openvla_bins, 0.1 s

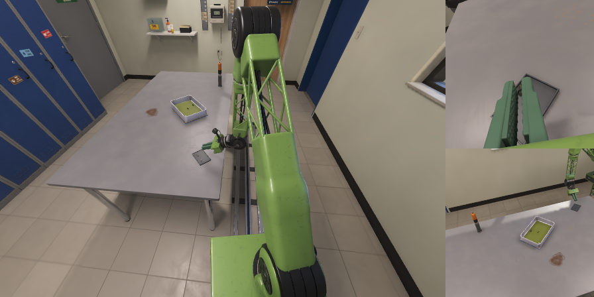R -124 -7 923, -88 19 44, 19 -70 69, 8. Base. Head -4 46. Camera 745, 0 -70 -72

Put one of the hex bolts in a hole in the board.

128 127 127 128 128 128 0 128 128 128 128 128
